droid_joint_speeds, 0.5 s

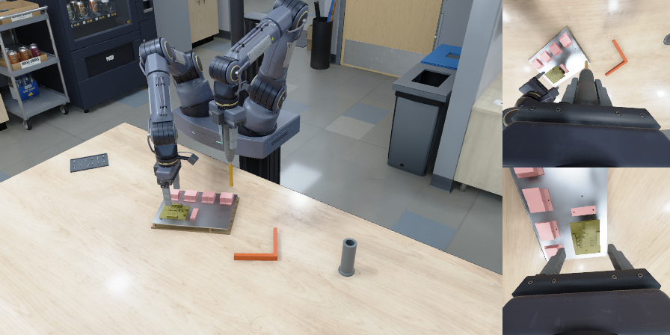R joints -35 72 1 61 -19 60 109, 513 138 108, 0 1 -100, 88 47 0, 81. L joints 10 11 7 95 -22 74 -8, 427 316 320, 0 0 -100, 18 98 0, 31. Torso joints 533. Base. Camera 1341 1092 1007, -67 -51 -54, -60 80 -2

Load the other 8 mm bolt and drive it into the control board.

[0.00, -0.02, 0.00, 0.03, 0.00, -0.02, 0.00, 0.26, -0.01, -0.01, 0.01, 0.02, -0.01, 0.00, 0.02, 1.00, 0.000, -0.015, -0.029, 0.001]
